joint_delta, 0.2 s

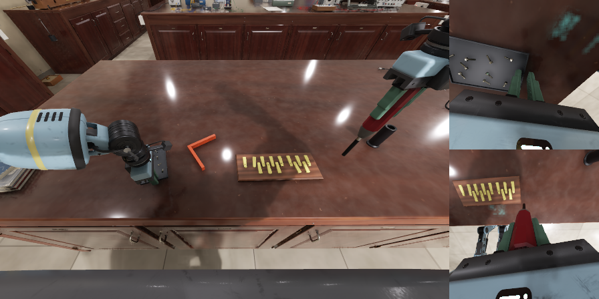R joints 139 61 -87 96 -79 108 26, 500 -375 284, 0 0 -100, 20 -98 0, 33. L joints 128 47 -120 110 -93 65 -12, 475 248 16, 0 0 -100, -96 -30 0, 14. Torso joints 363. Base. Head 0 50. Camera 207 0 500, 64 0 -77, 0 -100 0

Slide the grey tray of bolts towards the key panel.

R497493503500506498506467 L507504504505506508498500 B500500500
